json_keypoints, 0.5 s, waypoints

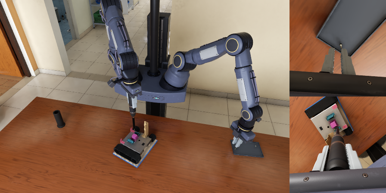R 434 -5 278, 0 2 -100, -68 -73 -1, 32. L 358 524 43, -1 -5 -100, 80 60 -4, 12. Base. Camera 1143 244 915, -76 -20 -62, -24 97 -1
{"right": {"points": [433.8, -6.7, 398.4, 451.3, 14.1, 278.7, 416.2, -23.7, 278.1]}, "left": {"points": [359.4, 530.1, 163.0, 371.4, 533.8, 42.6, 345.4, 514.6, 43.8]}, "base": [0.0, 0.0, 0.000]}

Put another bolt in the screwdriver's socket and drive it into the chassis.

{"right": {"points": [433.5, -6.5, 365.1, 440.4, 1.3, 245.1, 426.3, -12.9, 245.1]}, "left": {"points": [356.0, 537.6, 146.6, 368.1, 547.5, 26.6, 342.9, 527.1, 26.7]}, "base": [0.0, -0.3, 0.000]}
